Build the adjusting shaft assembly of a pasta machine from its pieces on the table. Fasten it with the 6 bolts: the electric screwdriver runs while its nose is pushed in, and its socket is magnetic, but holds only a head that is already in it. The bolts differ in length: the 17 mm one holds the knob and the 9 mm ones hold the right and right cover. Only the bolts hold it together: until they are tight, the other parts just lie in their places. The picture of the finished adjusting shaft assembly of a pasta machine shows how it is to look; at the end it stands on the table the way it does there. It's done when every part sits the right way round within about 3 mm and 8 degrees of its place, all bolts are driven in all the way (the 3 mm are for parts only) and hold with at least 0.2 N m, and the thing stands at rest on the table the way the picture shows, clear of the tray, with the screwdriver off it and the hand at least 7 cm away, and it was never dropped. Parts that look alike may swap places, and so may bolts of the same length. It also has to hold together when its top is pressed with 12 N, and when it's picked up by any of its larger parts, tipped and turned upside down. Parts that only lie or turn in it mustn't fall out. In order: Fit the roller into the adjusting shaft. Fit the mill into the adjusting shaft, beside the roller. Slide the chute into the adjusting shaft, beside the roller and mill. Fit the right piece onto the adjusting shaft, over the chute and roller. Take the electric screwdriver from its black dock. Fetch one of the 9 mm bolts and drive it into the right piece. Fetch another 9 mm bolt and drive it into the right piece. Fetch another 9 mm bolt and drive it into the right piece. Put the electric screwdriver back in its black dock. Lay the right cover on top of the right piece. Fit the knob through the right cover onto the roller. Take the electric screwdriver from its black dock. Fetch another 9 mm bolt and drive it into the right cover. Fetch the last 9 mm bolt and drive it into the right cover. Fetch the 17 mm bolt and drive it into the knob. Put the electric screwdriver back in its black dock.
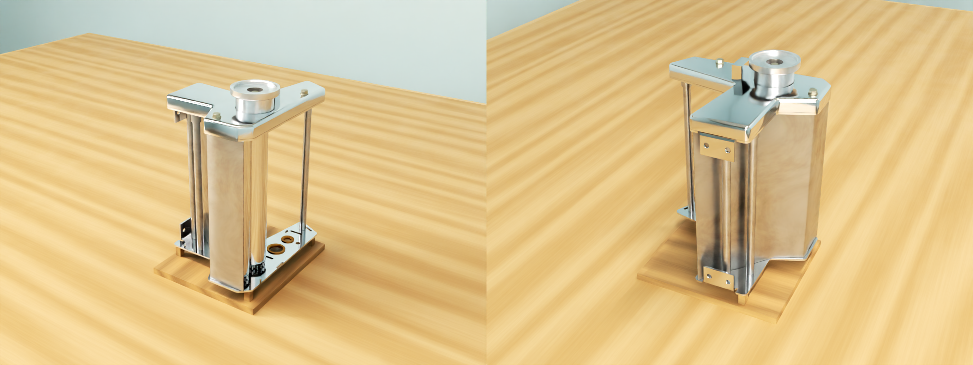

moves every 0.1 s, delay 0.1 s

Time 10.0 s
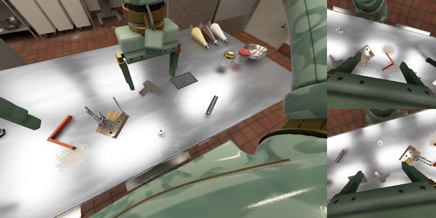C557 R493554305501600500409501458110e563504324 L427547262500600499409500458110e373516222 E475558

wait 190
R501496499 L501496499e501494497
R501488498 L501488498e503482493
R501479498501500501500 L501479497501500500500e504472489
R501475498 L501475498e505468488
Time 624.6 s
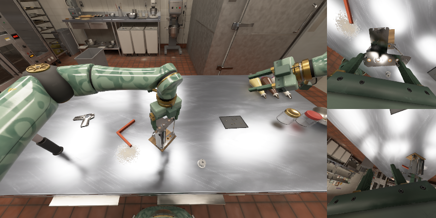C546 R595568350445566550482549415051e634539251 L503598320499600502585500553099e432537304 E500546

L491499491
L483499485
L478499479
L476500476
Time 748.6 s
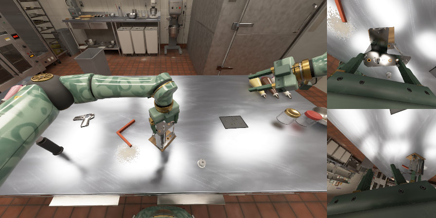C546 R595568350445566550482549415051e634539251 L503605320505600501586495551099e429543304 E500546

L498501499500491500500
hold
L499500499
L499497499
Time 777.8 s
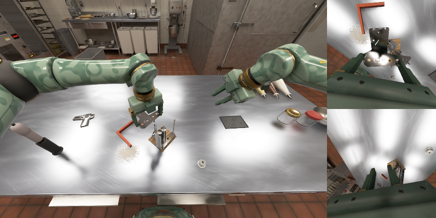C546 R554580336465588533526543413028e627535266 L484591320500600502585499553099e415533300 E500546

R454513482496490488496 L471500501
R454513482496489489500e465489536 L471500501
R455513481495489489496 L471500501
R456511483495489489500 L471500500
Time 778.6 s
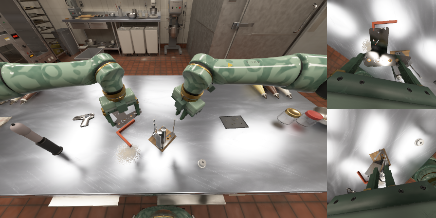C546 R516590322489599512562517424012e594529295 L459592322500600502585499553099e395532290 E500546

R457510483494489492500 L479499500
R464509485494491493500 L482498500
R474506489496493495500 L485498500
R487503493 L491499499
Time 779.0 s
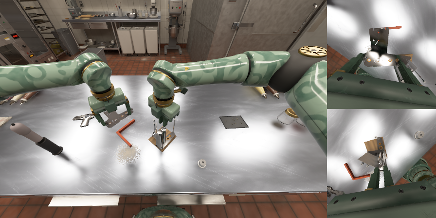C546 R499595316500600502574502433013e571528302 L450592322500600502585499553099e388532285 E500546

R497500498500499500503 L498499499
R501499500
R501499500500500501497
hold
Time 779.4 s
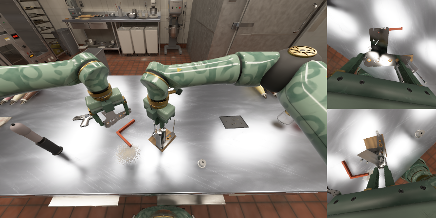C546 R497595315500600502575501434015e567528302 L449591322500600502585499553099e387532284 E500546

R500500499500500500500
hold
R500499500
R500499500
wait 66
R500500499
R500508499
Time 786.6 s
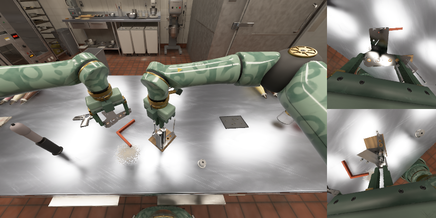C546 R497595315500600501575501434011e567528302 L449591322500600502585499553099e387532284 E500546

R500516499
R500520499
R500520499
R500515499
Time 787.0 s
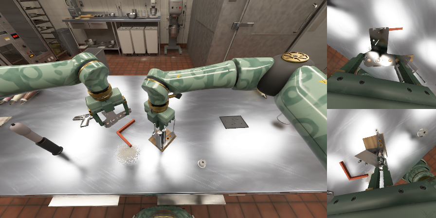C546 R497601314500600501575501434011e567532303 L449591322500600502585499553099e387532284 E500546

R500510499
hold
R500501499
hold
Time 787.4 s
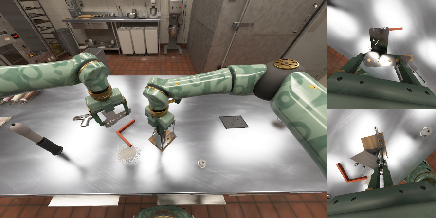C546 R497606314500600501575501434011e566535303 L449591322500600502585499553099e387532284 E500546

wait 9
R500500499
hold
R500501498
hold
R501501499
hold
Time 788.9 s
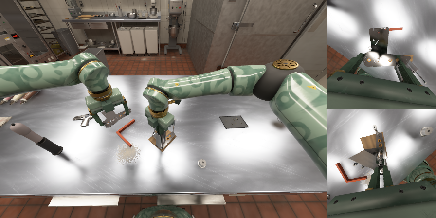C546 R497606314500600501575501434011e566535303 L449591322500600502585499553099e387532284 E500546

hold
R500501500
hold
R500499499
hold
R500500500
hold
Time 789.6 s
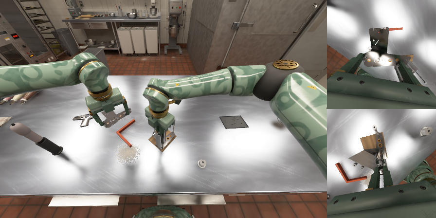C546 R497606314500600501575501434011e566535303 L449592322500600502585499553099e387532284 E500546

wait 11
R501500500500500500489
hold
hold
hold
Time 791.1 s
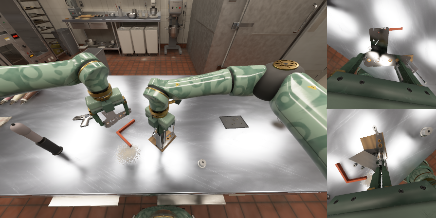C546 R497606314500600501575501434006e566535303 L449591322500600502585499553099e387532284 E500546

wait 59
R500499499
R500498499
R500497499
R500496498
hold
R500496498
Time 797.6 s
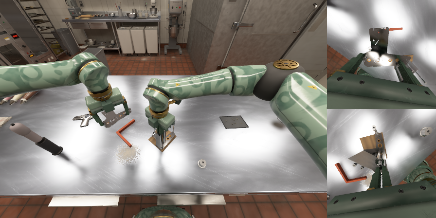C546 R497606314500600501575501434006e566535303 L449591322500600502585499553099e387532283 E500546

hold
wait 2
R500499499
R500500499
R500501499
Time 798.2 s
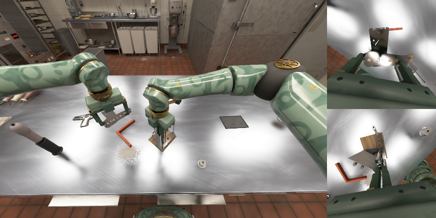C546 R497606313500600501575501434006e567535303 L449591322500600502585499553099e387532283 E500546

hold
R500500499
hold
R500501500500500500515
R500501500500500500505
hold
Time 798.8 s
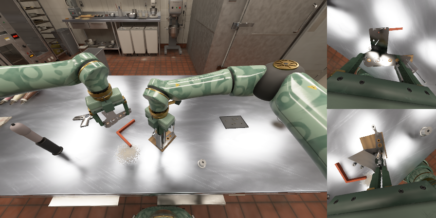C546 R497606314500600501575501434014e566535303 L449591322500600502585499553099e387532284 E500546

hold
R500499499
R500492499
R500485499
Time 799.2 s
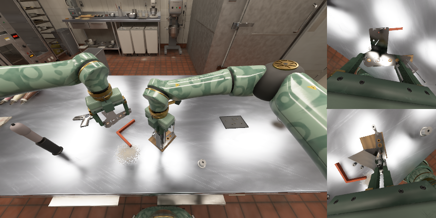C546 R497606313500600501575501434011e566535303 L449592322500600502585499553099e387532284 E500546

R500481499
R500482499
R500489500
hold
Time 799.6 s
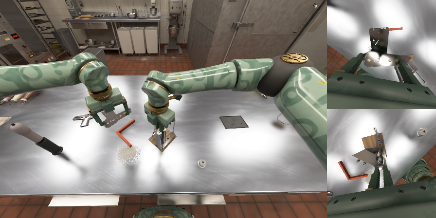C546 R497599313500600501575501434011e567531303 L449591322500600502585499553099e387532284 E500546

hold
hold
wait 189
R500499499500500500489
R500504499
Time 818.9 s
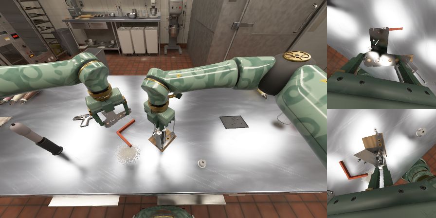C546 R497599313500600501575501434011e567530303 L449591322500600502585499553099e387532284 E500546

R499512499
R498516500
R499514500
R499509500
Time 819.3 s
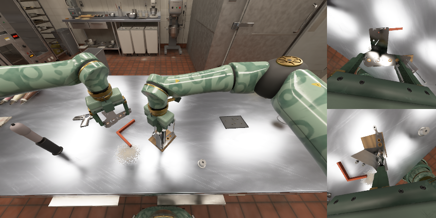C546 R496604313500600501575500434000e566533303 L449591322500600502585499553099e387532284 E500546

R500505499
R500503499
hold
R501501499
R502501499
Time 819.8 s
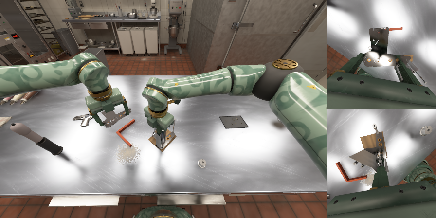C546 R496605314500600501575501434000e566535303 L449591322500600502585499553099e387532284 E500546

R503501499
R503501499
hold
R502501499
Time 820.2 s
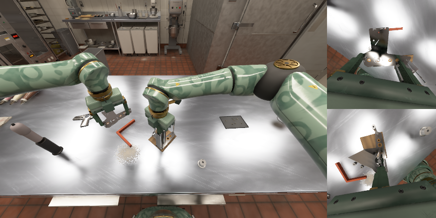C546 R497605313500600501575501434000e567535303 L449592322500600502585499553099e387532284 E500546

hold
hold
R501496499
R501489500
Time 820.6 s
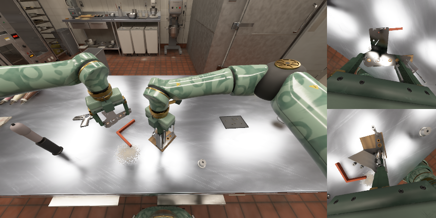C546 R497605313500600501575501434000e567535303 L449591322500600502585499553099e387532284 E500546

R500483500
R500482499
R500487498
R500494499
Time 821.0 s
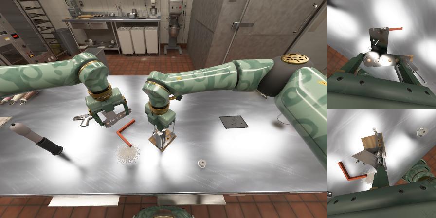C546 R497600313500600501575501434000e567531303 L449591322500600502585499553099e387532284 E500546

hold
hold
hold
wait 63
R500493499 L504500499
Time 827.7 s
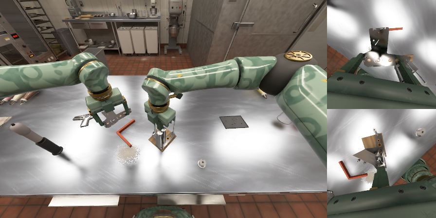C546 R497598313500600501575501434000e567530302 L449591322500600502585499553099e387532284 E500546

R500482500 L510500499
R505474502501500501500 L515499499
R514471505502500501500 L517498499
R526476509502500502500 L520498499
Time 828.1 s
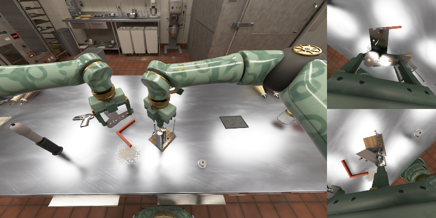C546 R498592314500600502575502434000e569526302 L453592322500600502585499553099e389532286 E500546

R538484514503501504500 L524499499
R545490517504501505500 L527499499
R547492518505500505500 L528498498
R546492517505500504500 L527499498
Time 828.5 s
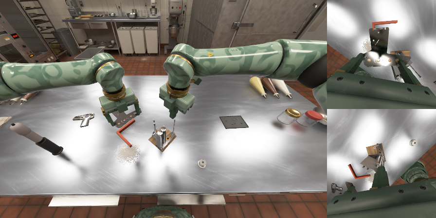C546 R512585319495600507574508434000e585523297 L462591321500600502585499553099e396532291 E500546

R546492516505501504500 L526500498
R546491517505501504500 L527500498
R546491517505500504500 L527500498
R547490517504500504500 L527499498
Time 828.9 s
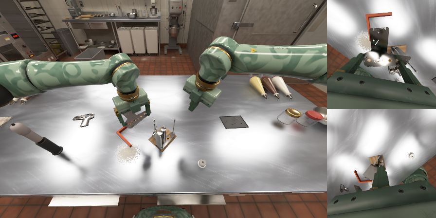C546 R532581326488598514573518434000e604524288 L473592321500600501585500553099e405533296 E500546

R547490516504501504500 L527499498
R547490515505501504500 L527499498499500500500
R547490515505501505500 L527499498
R546490516505501505500 L526500498
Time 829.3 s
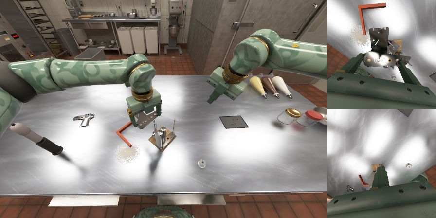C546 R552577333482596521571527435000e618526276 L485592320499600501585500553099e415533300 E500546

R547490515504501504500 L526501498
R547490516505500504500 L526501499
R547490516505500504500e513502480 L527501499
R547491516505501504500 L522503499
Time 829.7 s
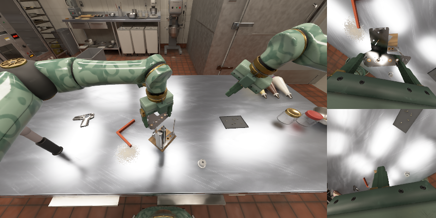C546 R569574339476594526569535437000e626529266 L495592319499600500585500553099e426534303 E500546

R545491517505501505500 L511506499
R541492515504501504500 L503510499
R534493512503500503500 L501511500
R523495508502500502500 L501509500
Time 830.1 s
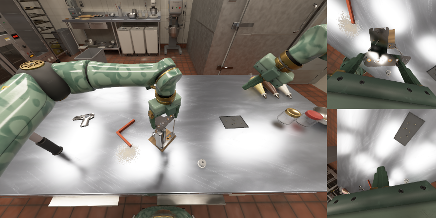C546 R589570346470589533566545439000e629530260 L502594319499600501585500553099e431536304 E500546

hold
R502499500 L500500499
hold
hold
